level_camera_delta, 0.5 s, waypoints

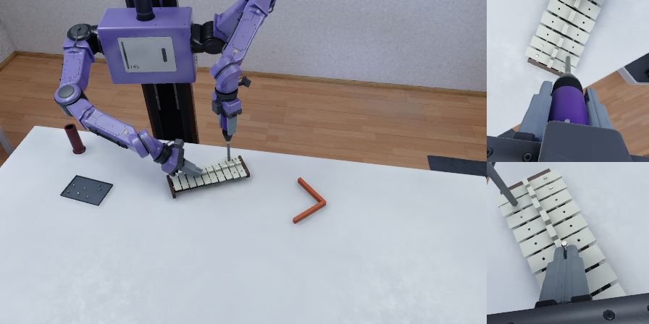R -167 992 914, 75 66 1, 2 0 -100, 2. L -60 850 986, -2 100 -1, -59 0 81, 37. Base. Camera 1040, -1 72 70, 100 1 0

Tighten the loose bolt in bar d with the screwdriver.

R500504499500500501498 L501501499501500499490
